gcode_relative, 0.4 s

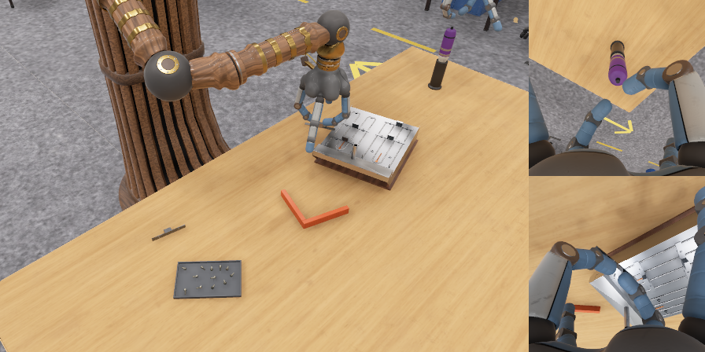R 607 92 867, 0 -3 -100, 87 48 -2, 11, tips 0 -15 163, 126 0 172, 0 16 163, -127 0 171. L 651 682 1021, 0 0 -100, -15 -99 0, 29, tips 0 24 163, 146 0 157, 0 -24 163, -146 0 158. Base. Camera 1263 -748 1630, -53 51 -68, 69 73 0

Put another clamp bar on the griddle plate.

T1 G91 G1 X13.7 Y90.8 Z-0.9 A0.1 B-0.4 C-6.3 S0.0
T2 G91 G1 X0.0 Y0.0 Z0.0 A0.0 B0.0 C0.0 S28.7
